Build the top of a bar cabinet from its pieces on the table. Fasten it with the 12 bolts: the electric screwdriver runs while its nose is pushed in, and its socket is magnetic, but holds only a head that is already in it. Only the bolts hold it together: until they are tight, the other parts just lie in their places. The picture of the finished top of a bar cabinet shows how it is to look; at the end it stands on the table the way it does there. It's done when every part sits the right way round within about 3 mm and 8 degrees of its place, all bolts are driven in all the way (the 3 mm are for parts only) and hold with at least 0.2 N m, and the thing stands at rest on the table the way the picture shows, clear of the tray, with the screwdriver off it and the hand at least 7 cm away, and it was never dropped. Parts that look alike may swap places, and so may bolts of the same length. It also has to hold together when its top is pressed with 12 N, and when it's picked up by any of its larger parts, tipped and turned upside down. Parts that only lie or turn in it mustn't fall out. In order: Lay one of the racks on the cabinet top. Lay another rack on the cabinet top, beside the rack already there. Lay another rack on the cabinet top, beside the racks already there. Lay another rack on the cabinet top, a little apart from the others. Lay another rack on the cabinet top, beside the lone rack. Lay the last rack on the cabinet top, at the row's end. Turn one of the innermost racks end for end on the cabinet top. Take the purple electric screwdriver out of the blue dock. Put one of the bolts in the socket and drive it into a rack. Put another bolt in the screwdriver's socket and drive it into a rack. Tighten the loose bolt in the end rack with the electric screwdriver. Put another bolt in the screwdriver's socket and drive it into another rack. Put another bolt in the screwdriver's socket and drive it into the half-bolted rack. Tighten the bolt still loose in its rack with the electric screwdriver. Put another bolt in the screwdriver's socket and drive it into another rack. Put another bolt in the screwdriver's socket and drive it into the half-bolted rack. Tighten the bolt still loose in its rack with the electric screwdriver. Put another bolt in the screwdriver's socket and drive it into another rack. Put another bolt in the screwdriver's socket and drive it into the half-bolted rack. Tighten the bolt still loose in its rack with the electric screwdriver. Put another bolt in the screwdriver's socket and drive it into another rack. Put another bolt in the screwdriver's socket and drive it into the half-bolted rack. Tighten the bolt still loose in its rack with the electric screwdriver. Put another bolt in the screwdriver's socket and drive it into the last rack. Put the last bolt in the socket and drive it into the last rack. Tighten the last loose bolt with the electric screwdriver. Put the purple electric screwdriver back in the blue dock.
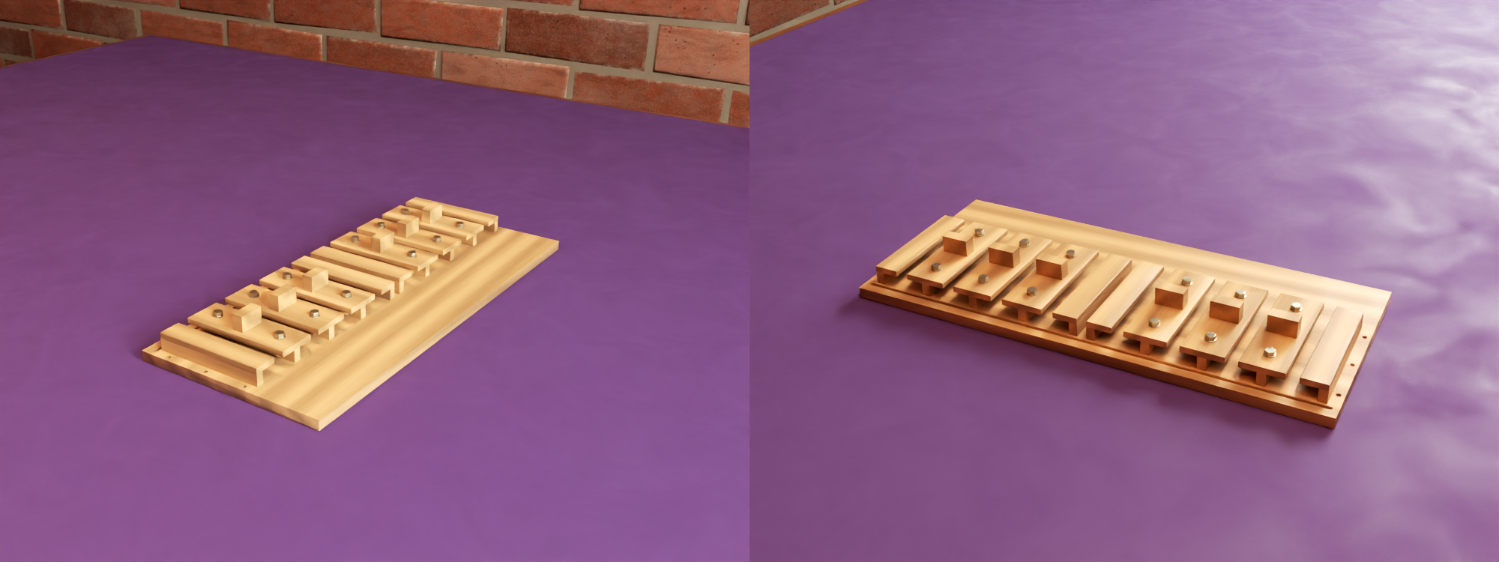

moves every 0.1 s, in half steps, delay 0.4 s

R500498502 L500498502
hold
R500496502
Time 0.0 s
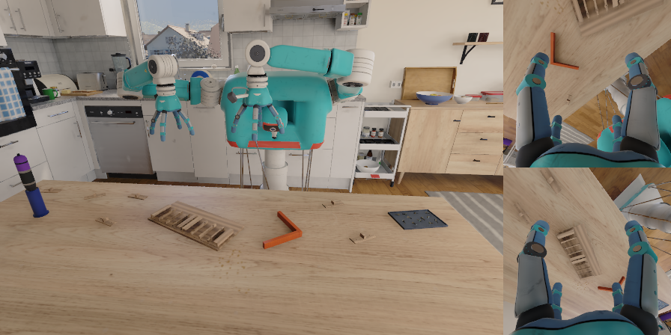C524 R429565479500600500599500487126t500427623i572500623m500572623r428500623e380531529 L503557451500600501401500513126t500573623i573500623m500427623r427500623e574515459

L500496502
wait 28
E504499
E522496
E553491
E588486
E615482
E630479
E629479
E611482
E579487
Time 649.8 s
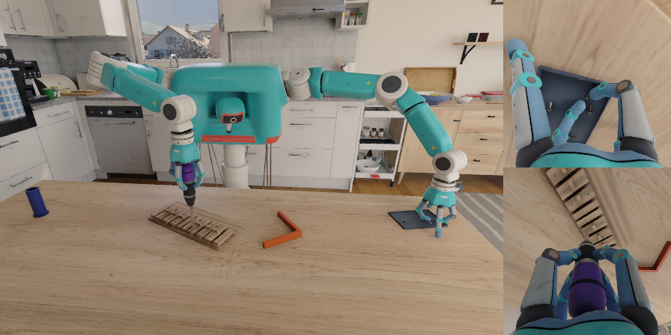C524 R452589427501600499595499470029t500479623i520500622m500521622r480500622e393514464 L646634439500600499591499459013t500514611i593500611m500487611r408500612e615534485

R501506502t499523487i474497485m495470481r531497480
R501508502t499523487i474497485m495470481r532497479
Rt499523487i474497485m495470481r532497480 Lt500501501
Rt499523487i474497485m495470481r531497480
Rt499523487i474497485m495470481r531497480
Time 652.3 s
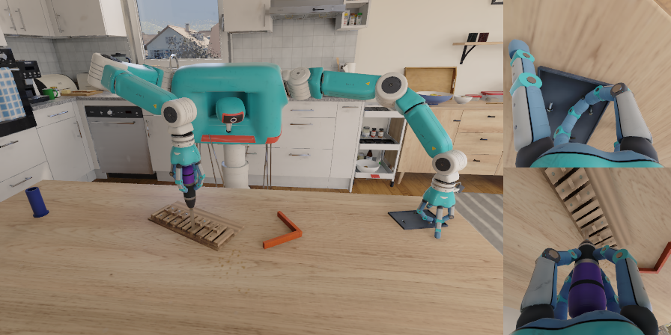C524 R452591427501600499595499470029t500479623i520500622m500521622r480500622e393515464 L646635439500600499591499459000t500506609i592500612m500494609r409500613e615534485

Rt499523487i474497485m495470481r531497480 L500484500t500496497m500506496r503500502
Rt499523487i474497485m495470481r531497480 L500488500i496500503m500507496r505500503
Rt499523487i474497485m495470481r531497480 Li495500503r505500503
Rt499523487i474497485m495470481r531497480 Lt500495497i495500503r505500503
Rt499523487i474497485m495470481r531497480 Li498500501r506500503
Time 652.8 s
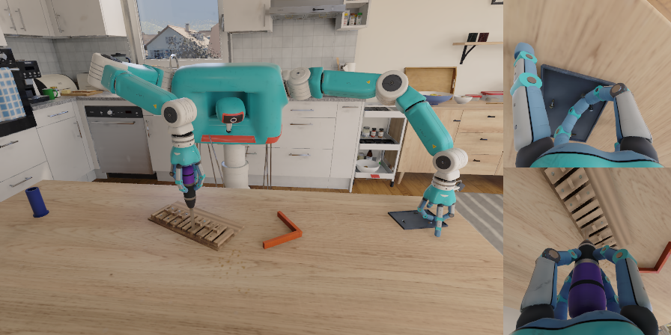C524 R452591427501600499595499470029t500479623i520500622m500521622r480500622e393515464 L646633439500600500591500459000t500506610i586500616m500494610r411500615e615533485

Rt499523487i474497485m495470481r531497480 Li498500501
Rt499523487i474497485m495470481r531497480 Li498500501m500507495r505500503
Rt499523487i474497485m495470480r531497480 Lr505500502
Rt499523487i474497485m495470480r531497480 Lr504500502
Rt499523487i474497485m495470481r531497480 Li498500501
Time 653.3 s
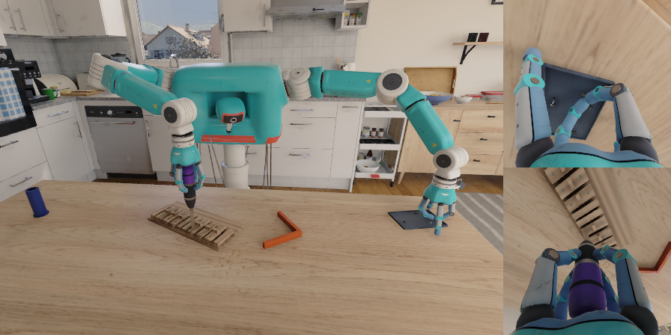C524 R452591427501600499595499470029t500479623i520500622m500521622r480500622e393515464 L646632439500600500591500459000t500505610i581500620m500494611r419500619e615532486

Rt499523487i474497485m495470481r531497480
Rt499523487i474497485m495470481r531497480
Rt499523487i474497485m495470480r531497480
Rt499523487i474497485m495469480r531497480 Li499500500m500507494
Rt499523487i474497485m495470481r531497480
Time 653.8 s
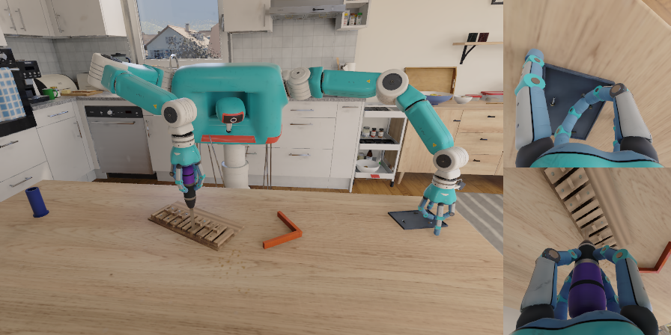C524 R452591427501600499595499470029t500479623i520500622m500521622r480500622e393515464 L646632439500600500591500459000t500505611i579500621m500494611r424500622e615532486

Rt499523487i474497485m495470481r531497480 Li499500500
Rt499523487i474497485m495470481r531497480 Li498500501
Rt499523487i474497485m495469480r531497480
Rt499523487i474497485m495469480r531497480
Rt499523487i474497485m495469480r531497480
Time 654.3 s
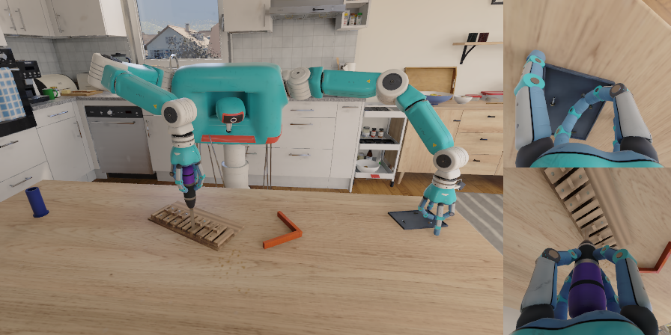C524 R452591427501600499595499470029t500479623i520500622m500521622r480500622e393515464 L646632439500600500591500459000t500505610i577500621m500494610r424500622e615532486

Rt499523487i474497485m495470481r531497480
Rt499523487i474497485m495470481r531497480
Rt499523487i474497485m495469480r531497480
Rt499523487i474497485m495469480r531497480 Lt500496497m500506495
Rt499523487i474497485m495469480r531497480 Lt500497498m500505496
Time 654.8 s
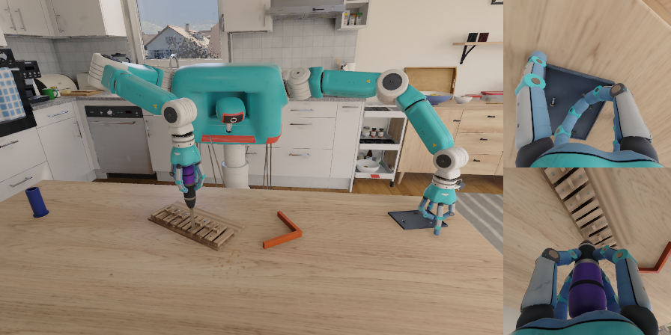C524 R452591427501600499595499470029t500479623i520500622m500521622r480500622e393515464 L646632439500600500591500459000t500505610i576500622m500494610r424500622e615532486

Rt499523487i474497485m495470481r531497480 Lt500498498
Rt499523487i474497485m495470481r531497480 Li501500499m500504497r499500499
Rt499523487i474497485m495469480r531497480 Li502500499r498500499
Rt499523487i474497485m495469480r531497480 Li504500498m500503498r496500498
Rt499523487i474497485m495469480r531497480 Lt500498499i504500498r496500498
